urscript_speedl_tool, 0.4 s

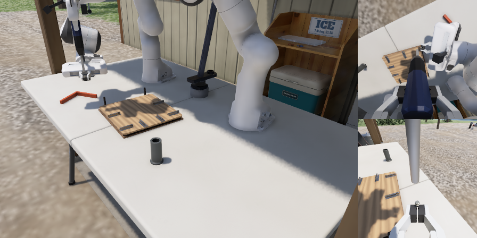R -425 417 1148, 24 30 -93, -97 0 -25, 2. L -415 188 1122, 0 100 0, -31 0 95, 33. Camera 587, 0 48 88, 100 0 0

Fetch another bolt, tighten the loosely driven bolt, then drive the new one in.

speedl(in_tool([0.008, -0.002, 0.031, 0.08, 0.09, -0.04]), a=5) # right
rq_move(255) # right
speedl(in_tool([0.000, 0.000, 0.000, 0.00, 0.00, 0.00]), a=5) # left
rq_move(255) # left
